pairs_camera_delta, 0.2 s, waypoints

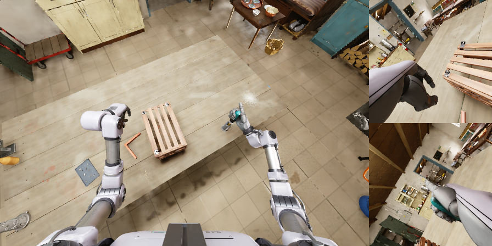R 248 -55 699, -96 -27 -9, 22 -90 37, 0, tips 65 96 79, 21 41 81, 5 38 76, -11 38 74, -29 50 77. L -321 -33 688, -5 36 93, -11 93 -36, 8, tips 15 -30 124, 22 -63 125, 5 -44 74, -11 -40 66, -27 -38 59. Base. Head 0 69. Camera 869, 0 -36 -93

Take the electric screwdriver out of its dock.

R: position x=+0 y=+1 z=+0 rotation rx=-0.7 ry=+0.3 rz=+0.1 grip=+1 thumb thumb_x=-1 thumb_y=-1 thumb_z=+0 index index_x=+0 index_y=+0 index_z=-5 middle middle_x=+0 middle_y=+0 middle_z=-6 ring ring_x=+0 ring_y=+0 ring_z=-4 little little_x=+0 little_y=-1 little_z=-2 | L: position x=+1 y=+1 z=+0 rotation rx=+0.0 ry=+0.4 rz=+0.7 grip=+1 thumb thumb_x=+0 thumb_y=+0 thumb_z=+0 index index_x=+1 index_y=-1 index_z=+0 middle middle_x=+0 middle_y=+0 middle_z=+0 ring ring_x=+0 ring_y=+1 ring_z=-1 little little_x=+0 little_y=+0 little_z=+0 | base forward=+0 left=+0 turn_left=+0.0
